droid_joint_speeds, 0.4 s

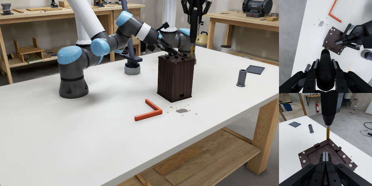R joints 23 -3 147 200 69 -14, 390 -40 229, 57 63 -52, 74 -67 0, 0. L joints 32 7 78 86 90 -38, 452 19 380, 0 -1 -100, -94 -34 0, 33. Camera 1212 -871 544, -72 55 -42, 61 79 0

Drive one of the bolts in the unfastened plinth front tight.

[0.00, 0.00, 0.00, 0.00, 0.00, 0.00, 1.00, 0.00, 0.01, 0.00, 0.01, 0.00, 0.00, 0.73]
